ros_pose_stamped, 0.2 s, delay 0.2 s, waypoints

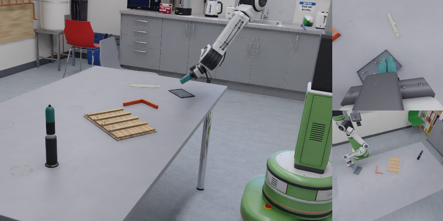R 695 -93 70, 75 21 -63, 31 -95 5, 6. Base. Camera 59 2062 682, 30 -89 -34, -94 -34 7
pose: {position: {x: 0.6945, y: -0.0932, z: 0.0696}, orientation: {x: -0.889, y: -0.151, z: -0.430, w: 0.047}}
gripper: {position: 0.0061}
base: {forward: 0.0000, left: 0.0000, turn_left: 0.000}

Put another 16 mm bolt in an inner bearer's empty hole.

pose: {position: {x: 0.6977, y: -0.0228, z: 0.0926}, orientation: {x: -0.862, y: -0.298, z: -0.408, w: -0.034}}
gripper: {position: 0.0048}
base: {forward: -0.0003, left: -0.0004, turn_left: 0.000}
